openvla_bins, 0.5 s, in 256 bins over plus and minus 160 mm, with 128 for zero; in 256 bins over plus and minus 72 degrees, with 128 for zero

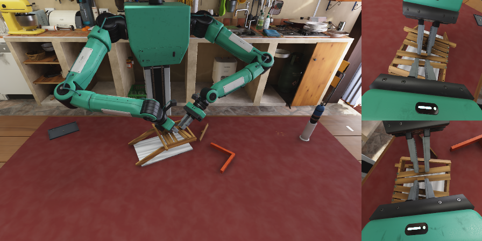R -33 44 949, 44 42 79, 66 45 -61, 16. L 6 27 968, -65 76 -2, -59 -49 65, 16. Base. Camera 700, 1 -80 -60

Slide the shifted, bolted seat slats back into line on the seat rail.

128 128 128 128 128 128 1 128 128 128 128 128 128 0 128 128 128
